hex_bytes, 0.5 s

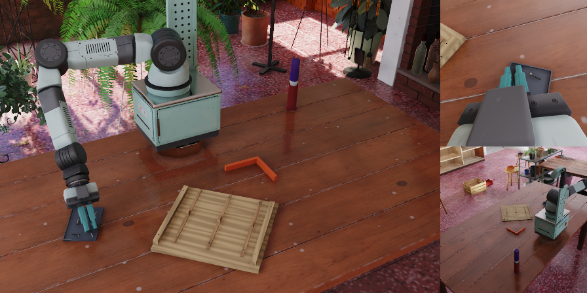R -362 1043 1197, 34 62 -71, -90 -1 -43, 11. Camera 1068, 1 54 84, 100 -2 0

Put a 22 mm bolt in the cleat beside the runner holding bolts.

7E07FE81A800800800E20
